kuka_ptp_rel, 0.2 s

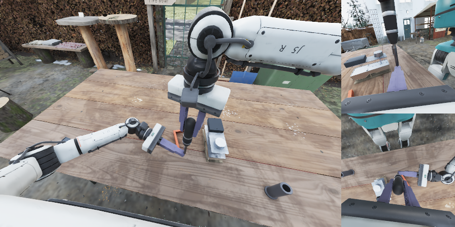R joints 103 17 -86 105 -76 94 -70, 370 -13 281, 0 0 -100, 36 93 0, 33. L joints 37 37 -63 83 -49 62 -98, 374 -3 92, -25 -93 -26, -97 26 0, 0. Torso joints 379. Base. Head 9 47. Camera 149 13 588, 67 11 -73, 16 -99 0

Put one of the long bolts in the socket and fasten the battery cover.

R: PTP_REL {A1 -0.55, A2 -0.01, A3 0.38, A4 0.05, A5 -0.46, A6 0.28, A7 -5.50}
R: GRIP(0.0)
L: PTP_REL {A1 0.03, A2 -0.08, A3 0.01, A4 -0.17, A5 0.07, A6 0.17, A7 -0.09}
